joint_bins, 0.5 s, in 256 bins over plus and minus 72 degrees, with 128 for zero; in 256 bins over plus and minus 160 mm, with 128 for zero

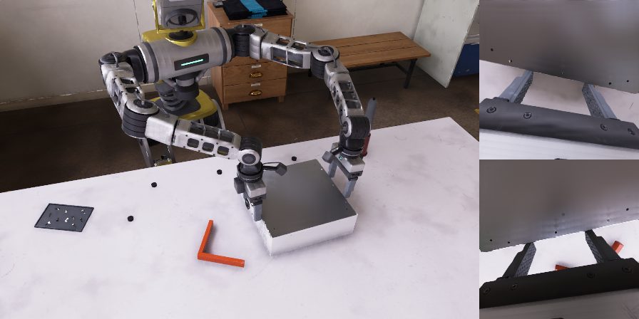R joints 93 8 -108 65 -79 73 -24, 523 -14 844, 1 5 -100, 98 -18 0, 84. L joints 90 35 -104 58 -77 77 -78, 574 265 843, -1 -9 -100, -98 17 -1, 84. Torso joints 357. Base. Camera 1214 -439 1710, -66 37 -65, 48 87 0

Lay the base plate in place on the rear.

129 128 128 129 128 128 129 195 127 129 131 129 126 130 129 195 121 128 128 128
